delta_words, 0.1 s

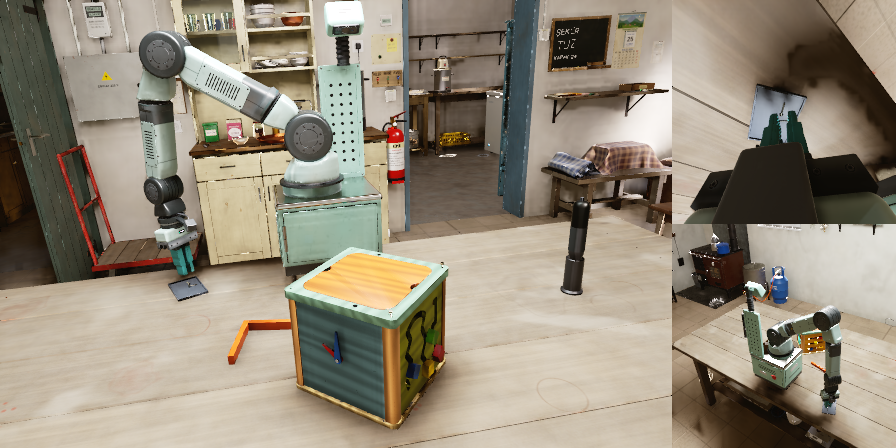R -436 489 1120, 9 99 -5, 51 -1 86, 13. Camera 536, -2 33 95, 100 6 0

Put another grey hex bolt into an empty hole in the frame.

R right 4 up 8 near 3 tipaway 2 ccw 19 tipright 4
